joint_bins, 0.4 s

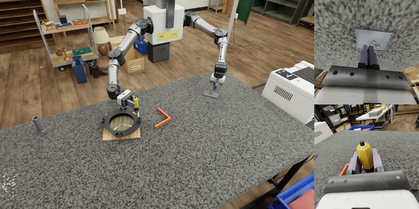R joints 61 53 -60 39 -13 47 -99, 710 -554 203, 86 50 -7, 50 -87 -1, 30. L joints 85 13 -107 56 97 -72 -12, 659 102 75, 0 0 -100, -81 -58 0, 3. Torso joints 287. Base. Camera 1556 -838 942, -68 34 -65, 44 90 0

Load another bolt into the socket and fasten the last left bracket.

128 128 128 128 128 128 128 0 128 128 128 127 128 128 128 1 128 128 128 128
